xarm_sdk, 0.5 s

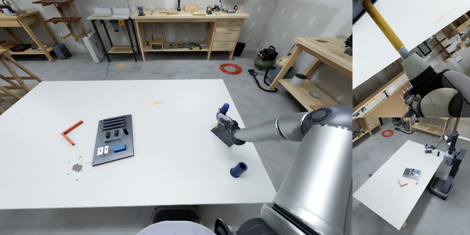R 602 -283 905, 85 -52 -9, 50 85 -17, 0, tips 14 54 98, 17 61 105, 4 33 102, -11 49 102. Base. Head 0 50. Camera 129 -2 1412, 65 0 -76, 0 -100 0
arm.set_servo_cartesian([602.1, -282.8, 905.0, -118.7, 78.6, -149.6])
arm.set_gripper_position(0)
arm.move_thumb(14.0, 54.4, 98.2)
arm.move_index(17.5, 60.8, 104.7)
arm.move_middle(4.1, 32.6, 101.5)
arm.move_ring(-10.7, 48.6, 102.1)
base.move(0.0, 0.0, 0.0)
head.move(-0.1, 49.6)

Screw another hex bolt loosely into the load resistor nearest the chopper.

arm.set_servo_cartesian([601.5, -282.6, 899.2, -118.7, 78.6, -150.1])
arm.move_thumb(15.7, 70.4, 88.2)
arm.move_index(17.1, 55.6, 103.8)
arm.move_middle(5.1, 26.6, 97.4)
arm.move_ring(-10.7, 49.1, 102.1)
base.move(0.0, -0.1, 0.0)
